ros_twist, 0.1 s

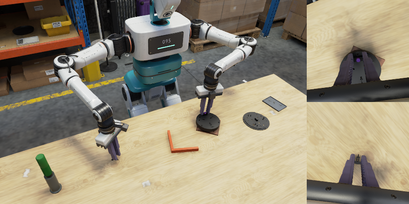R 481 -415 31, 9 8 -99, 63 -78 -1, 17. L 422 105 55, -1 -1 -100, 18 98 -1, 25. Base. Camera 1163 -539 927, -69 32 -65, 42 91 0

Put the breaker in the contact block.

right_twist: {linear: {x: 0.000, y: 0.000, z: 0.000}, angular: {x: 0.00, y: 0.00, z: 0.00}}
right_gripper: {position: 0.017}
left_twist: {linear: {x: 0.000, y: 0.000, z: -0.011}, angular: {x: 0.00, y: 0.00, z: 0.00}}
left_gripper: {position: 0.015}
cmd_vel: {linear: {x: 0.000, y: 0.000}, angular: {z: 0.00}}
